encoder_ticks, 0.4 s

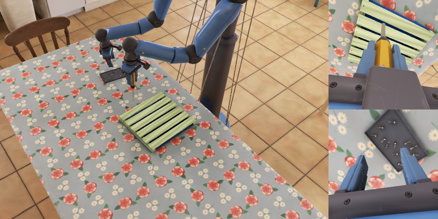R joints 19 12 75 -7 -97 20, 433 -372 110, -21 -7 -97, 62 77 -19, 59. L joints -27 22 90 0 -112 -46, 508 1 267, 0 0 -100, -95 -30 0, 29. Torso joints 826. Base. Camera 1132 1090 1414, -41 -54 -74, -81 59 2
2269,2185,2898,1964,940,2273,59,1744,2298,3068,2045,778,1528,29,826,0,0,2048

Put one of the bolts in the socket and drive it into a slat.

2251,2175,2872,1921,1028,2638,17,1743,2298,3070,2045,777,1528,0,826,0,0,2048
